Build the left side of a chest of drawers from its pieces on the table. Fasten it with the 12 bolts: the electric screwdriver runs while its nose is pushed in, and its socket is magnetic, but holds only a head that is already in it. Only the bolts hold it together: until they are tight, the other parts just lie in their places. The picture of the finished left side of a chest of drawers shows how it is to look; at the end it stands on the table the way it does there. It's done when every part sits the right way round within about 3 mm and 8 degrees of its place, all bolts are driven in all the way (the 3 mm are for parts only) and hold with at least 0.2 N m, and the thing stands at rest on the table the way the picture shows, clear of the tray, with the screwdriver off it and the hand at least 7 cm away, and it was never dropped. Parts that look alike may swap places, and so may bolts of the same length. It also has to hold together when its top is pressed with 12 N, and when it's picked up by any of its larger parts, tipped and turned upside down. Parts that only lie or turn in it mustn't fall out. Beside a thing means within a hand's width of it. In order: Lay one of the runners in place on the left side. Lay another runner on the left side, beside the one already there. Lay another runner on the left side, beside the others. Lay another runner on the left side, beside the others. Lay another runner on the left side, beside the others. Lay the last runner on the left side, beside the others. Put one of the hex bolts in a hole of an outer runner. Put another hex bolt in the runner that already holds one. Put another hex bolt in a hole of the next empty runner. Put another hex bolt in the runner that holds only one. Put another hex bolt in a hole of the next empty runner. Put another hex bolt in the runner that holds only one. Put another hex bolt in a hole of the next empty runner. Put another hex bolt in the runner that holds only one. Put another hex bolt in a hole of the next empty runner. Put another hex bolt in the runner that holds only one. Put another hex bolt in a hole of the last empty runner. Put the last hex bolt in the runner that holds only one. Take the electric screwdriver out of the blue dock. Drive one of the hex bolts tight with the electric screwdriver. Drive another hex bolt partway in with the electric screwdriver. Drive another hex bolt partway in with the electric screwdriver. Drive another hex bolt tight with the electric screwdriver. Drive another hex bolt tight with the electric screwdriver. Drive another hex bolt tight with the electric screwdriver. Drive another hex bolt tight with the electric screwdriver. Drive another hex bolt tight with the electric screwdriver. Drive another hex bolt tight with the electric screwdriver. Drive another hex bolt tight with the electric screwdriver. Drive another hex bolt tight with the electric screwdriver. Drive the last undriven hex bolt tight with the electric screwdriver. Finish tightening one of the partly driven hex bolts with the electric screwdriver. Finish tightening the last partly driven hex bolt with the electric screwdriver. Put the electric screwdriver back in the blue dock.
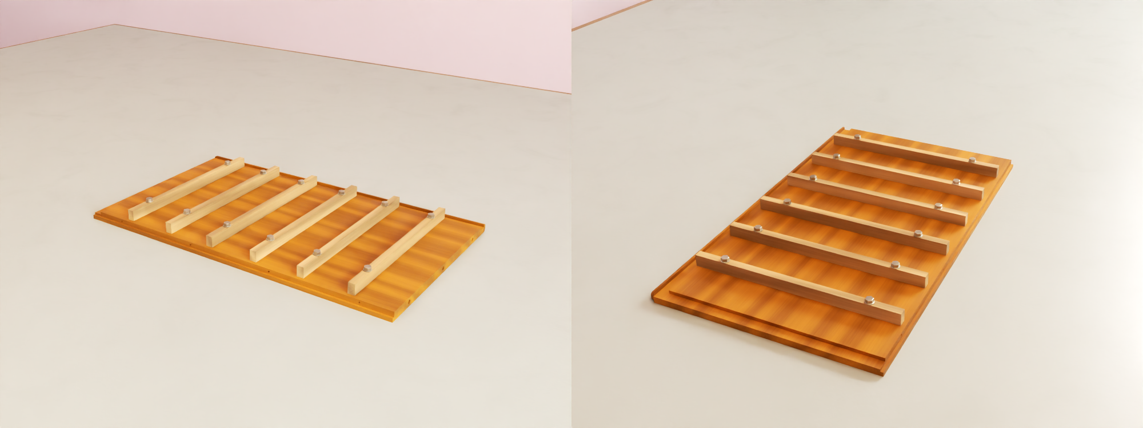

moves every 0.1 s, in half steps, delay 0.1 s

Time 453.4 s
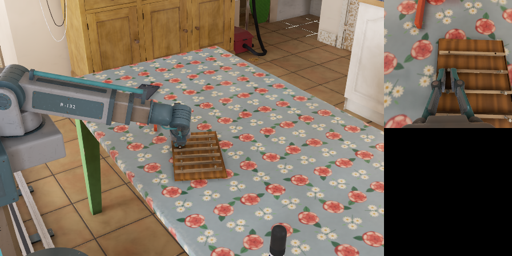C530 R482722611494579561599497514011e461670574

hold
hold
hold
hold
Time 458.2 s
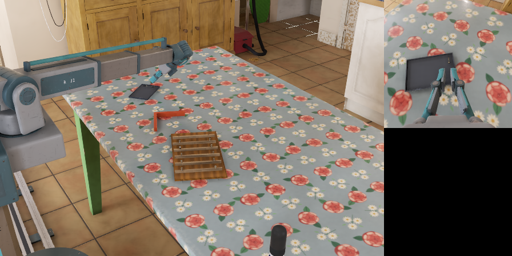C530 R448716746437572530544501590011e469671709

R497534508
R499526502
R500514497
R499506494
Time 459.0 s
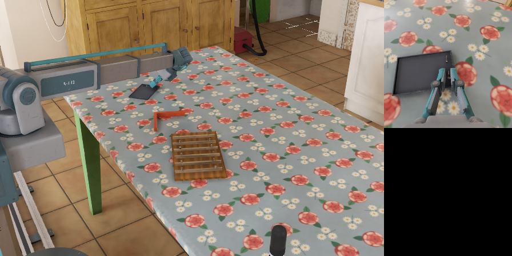C530 R447723747436571530543500590011e469678710

hold
R500498497
R500488497
R502478497
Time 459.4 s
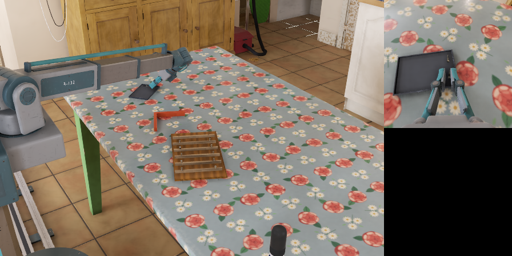C530 R447723747436571530543500590011e469678709

R515472493
R525470488
R529474486
R524482487
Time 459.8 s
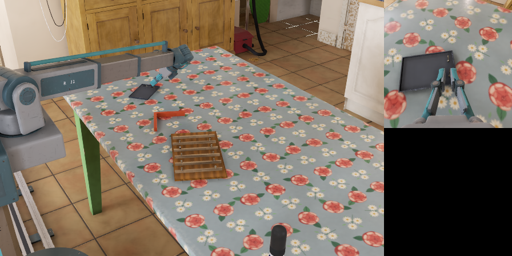C530 R449719745436571530543500590011e470674708

hold
hold
R501498498
hold
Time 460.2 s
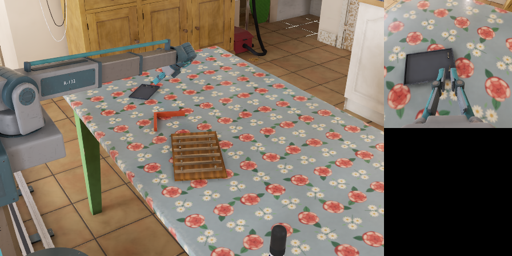C530 R452717744436571530543500590011e473672707

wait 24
R499500502500502500500
R494504505500506500500
R486506510500512500500
R480512515500516500500
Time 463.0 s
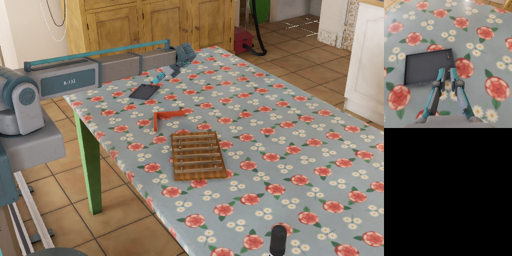C530 R451717744437571531545500590011e472672707

R477518516500518500500
R481526513500516500500
R485530507
R492528504500506500500
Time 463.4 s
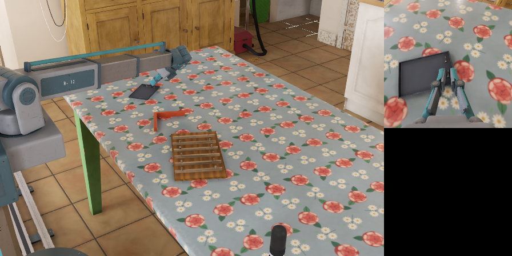C530 R448720747440571537553501585011e468675706

R496522502
R499514502
hold
hold
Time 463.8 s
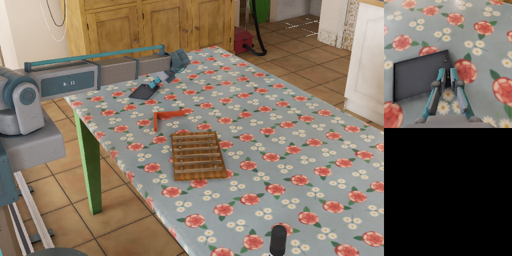C530 R447724747441571538554501584011e466678705

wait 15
R500502500500500500495
hold
hold
hold
R500498500
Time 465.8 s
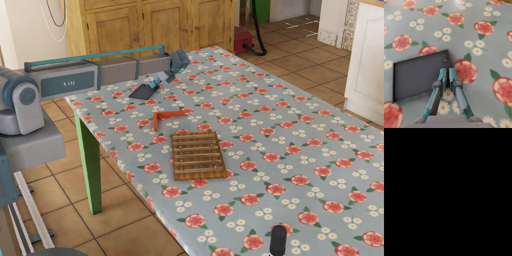C530 R447724747440571538554501584006e466678705

R500498500500500500497
hold
R499502502
hold
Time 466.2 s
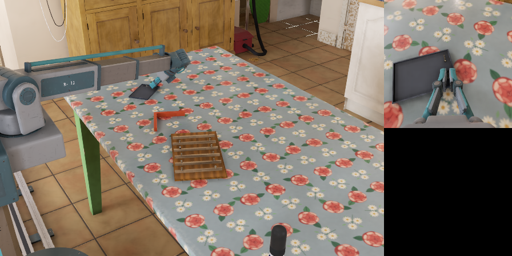C530 R447723747441571538554501584006e466678705

hold
R500502500
hold
R500500500
R500490500
R500474500
R505456489497500498500
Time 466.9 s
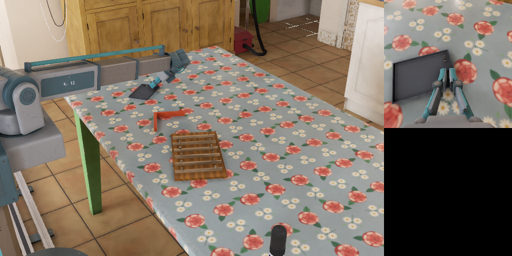C530 R447723747440571538554501584006e466678705

R513444475491502496500
R527444451480506493500
R541452428471508492500
R550464408465512490500
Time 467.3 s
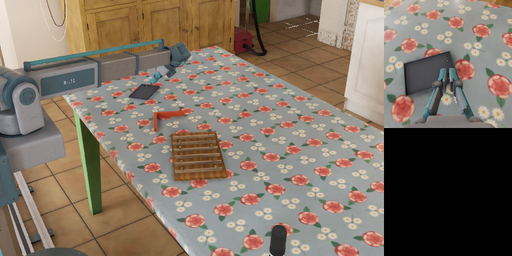C530 R449715744442574535555503583006e467670703

R558474397459514488500
R560480391459514486500
R560484391457514484500
R561490389458516483500
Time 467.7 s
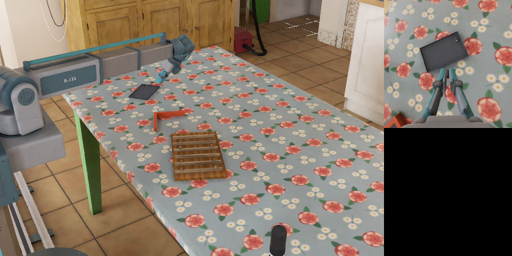C530 R458710727449583523562517577006e471660695

R563494390458516483500
R564496388459516481500
R564498388459516481500
R561498386459518478500
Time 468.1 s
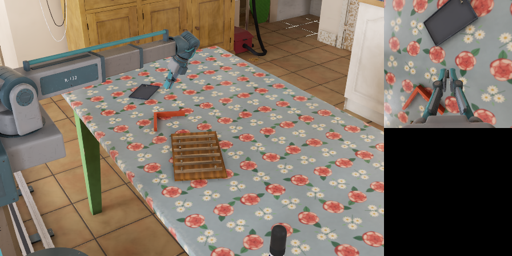C530 R468709709459591506571527565006e475655687

R558496387459518478500
R556496385460518477500
R559494385463518476500
R561496386463518476500
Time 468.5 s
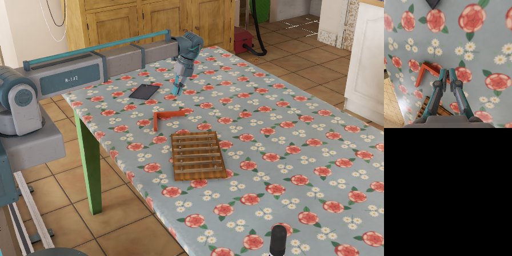C530 R478708690470595489580532551006e477652678

R559496388464516475500
R561496389462516474500
R561498389464516472500
R561500389465518470500
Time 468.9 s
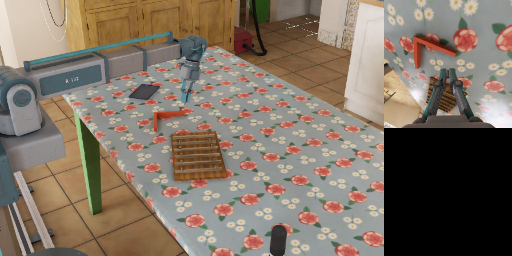C530 R488707671481594472589529536006e480652670

R559502388465516470500
R556504393467516470500
R554506399469514471500
R550512408472512473500
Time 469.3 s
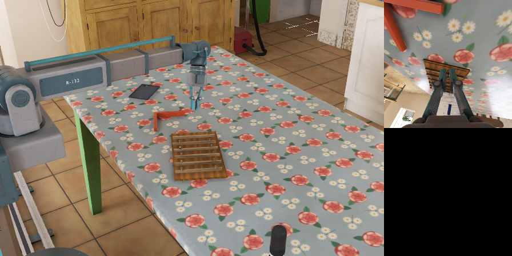C530 R498707652492589455596519522006e482654662

R545518415476512476500
R540524426479510478500
R534530438482508480500
R524538456488504486500
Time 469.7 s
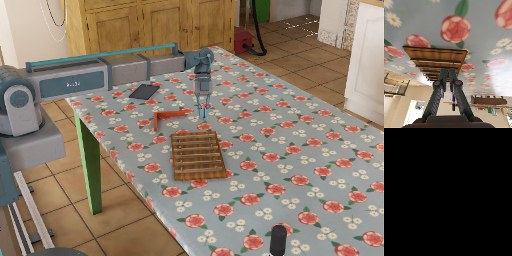C530 R506710637501582443599508513006e485660655

R514544473491502491500
R506542487
R503536495
R501522498
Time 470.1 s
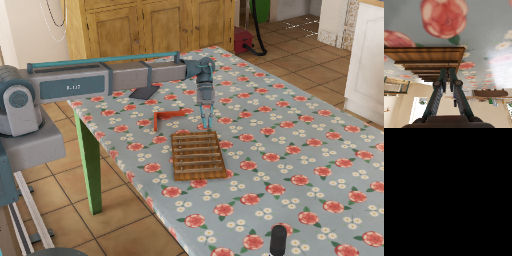C530 R509716631505579438599502510006e486667653

hold
hold
hold
hold
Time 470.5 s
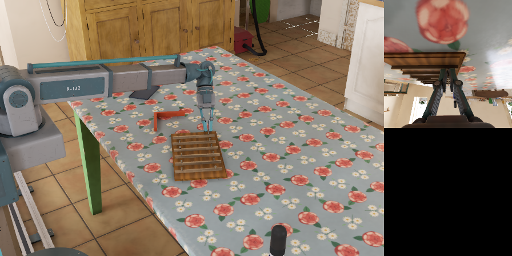C530 R509719631505578438599502510006e486670653

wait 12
R502502501
R502504501
hold
hold
hold
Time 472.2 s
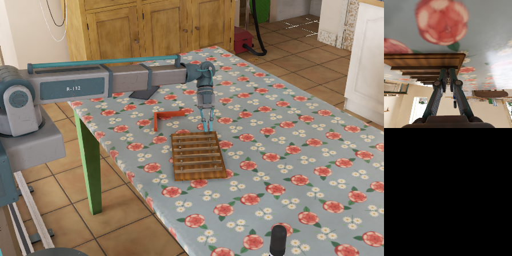C530 R509720631505578438599502510006e486670653

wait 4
R500502500
R500506500
hold
hold
R500502500
hold
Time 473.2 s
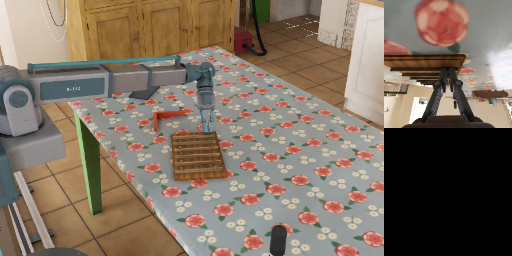C530 R509720631505578438599502510006e486671653

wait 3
R499502502501500498500
R499506502
R500508500
R502508501
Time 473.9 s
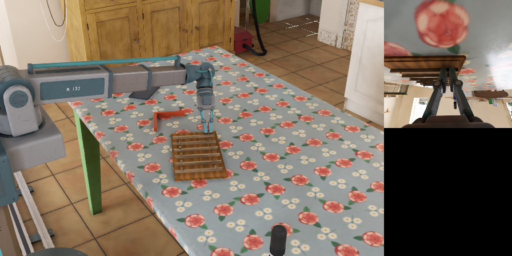C530 R509721632505579438599501510006e485671653

R503506500
hold
hold
hold
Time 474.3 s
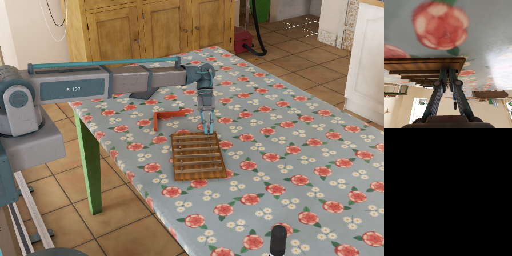C530 R509722632505579439599501510006e486672653

hold
hold
R500500500500500500505
hold
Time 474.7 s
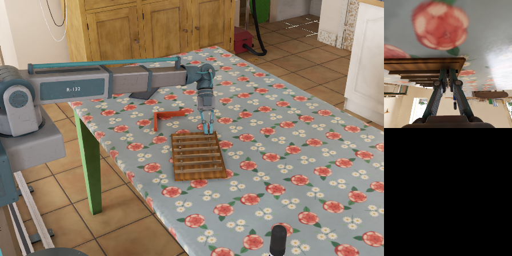C530 R510722631505579439599501510006e486672653

hold
hold
hold
hold
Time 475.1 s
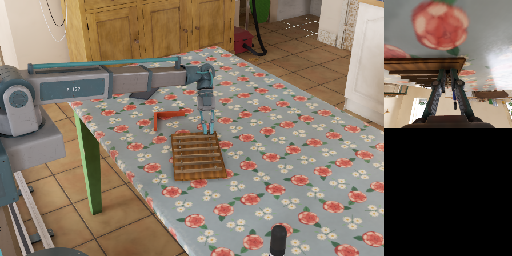C530 R510722631505579439599501510011e486672653

hold
hold
hold
hold
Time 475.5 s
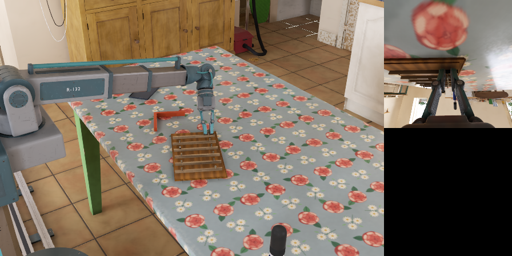C530 R509722631505579439599501510011e486672653

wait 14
R500494500
R499480502
R494464508503500502500
R487450522505498506500
R473448545510494514500
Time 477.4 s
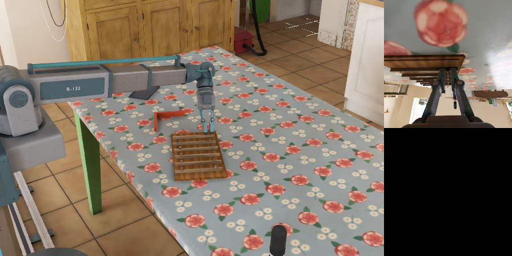C530 R509719632505579439599501510011e486670653

R459452572514490522500
R446464591519486528500
R438474606524482532500
R433484612527482534500
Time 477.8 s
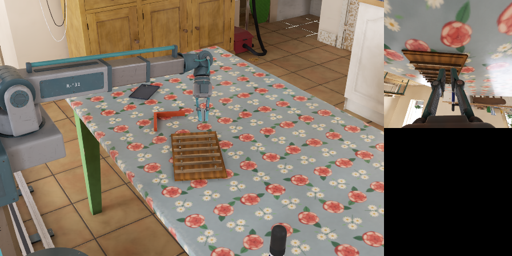C530 R503711642500583445598511515011e483661658

R432490614527480534500
R434494615529480535500
R435496613530480534500
R435496613531480532500
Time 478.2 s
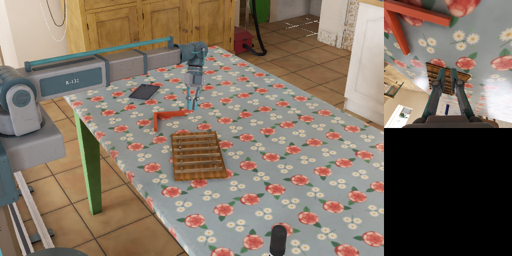C530 R492709661489590457592525529011e480656669

R432496614531480532500
R431498613533480530500
R432500611534480529500
R433500612536480528500
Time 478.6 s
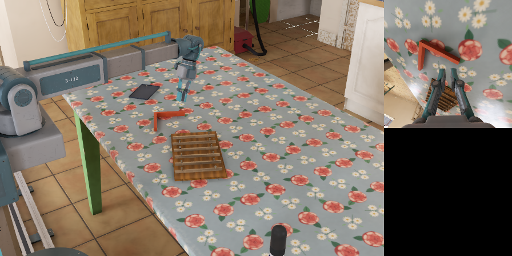C530 R481708680477593471582535545011e477654678

R433500612536480528500
R435500613538480526500
R433500612536480525500
R434500610537480524500
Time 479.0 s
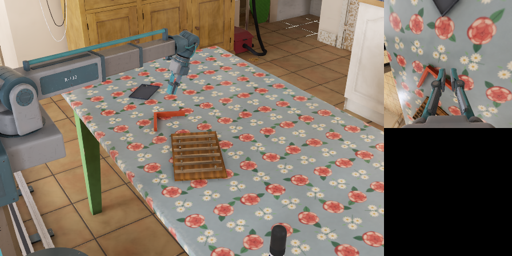C530 R470708698465593486570536561011e473654687

R434502610540480523500
R436504609540482523500
R436506609541482522500
R436506604539482520500
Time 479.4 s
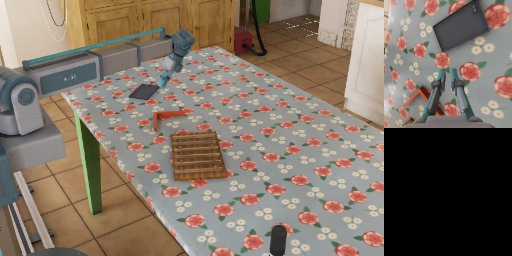C530 R459708717453588501558530576011e470656697

R438508598539484518500
R440510595536486515500
R444512590534488514500
R448516584531488512500
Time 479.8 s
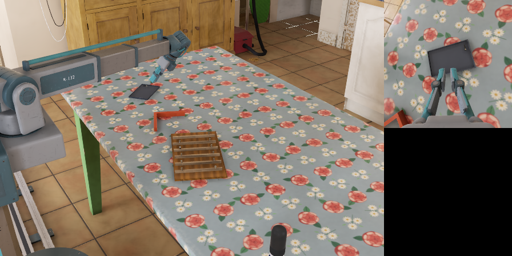C530 R449710734444581514547518586011e466661705

R457522572529490511500
R465528561525492510500
R471534548520494507500
R480540535514496505500
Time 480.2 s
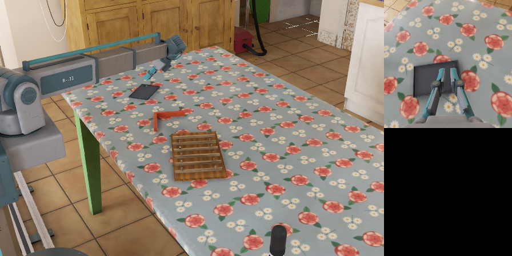C530 R441713747437574523540506591011e462667712

R489542519509498504500
R496538509
R498532503
R498522499
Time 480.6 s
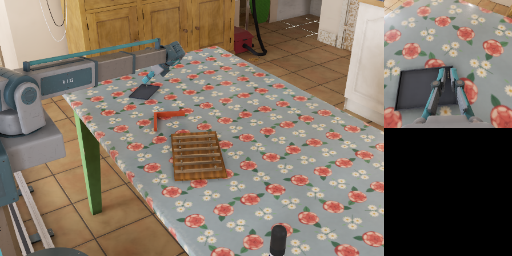C530 R438719751435571527539501592011e461675715

R498512496
R498506496
R496504495
R496504495
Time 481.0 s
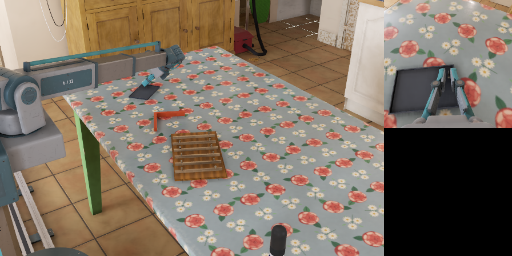C530 R438722751435571527539500592011e461677714

R496502495
R498502496
hold
R500496497
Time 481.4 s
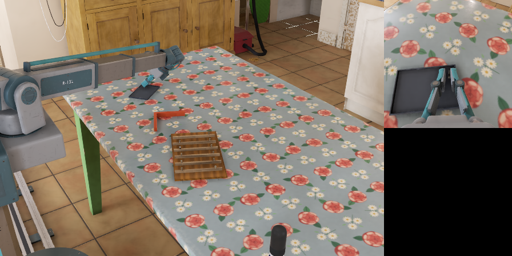C530 R437723750435571527539500592011e461678714

R500486500
R505478496
R517472493
R525474488
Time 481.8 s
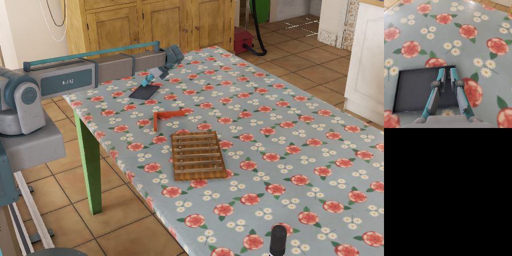C530 R437721750435571527539500592011e461676713

R528478488
R524486490
R513492495
hold
